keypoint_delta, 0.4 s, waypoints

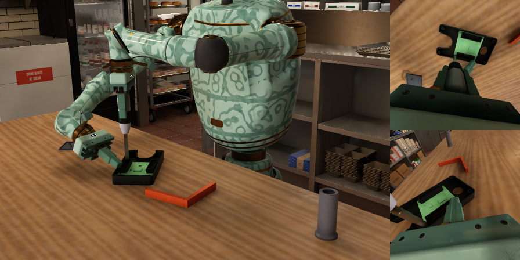R -230 467 1273, 74 44 -51, -57 0 -82, 0. L -210 340 1349, 0 100 -1, -9 -1 -100, 33. Base. Camera 1266, -1 28 96, 100 2 0

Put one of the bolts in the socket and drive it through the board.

R499504500501503505496503498 L500502500502500510500500490 B500500500
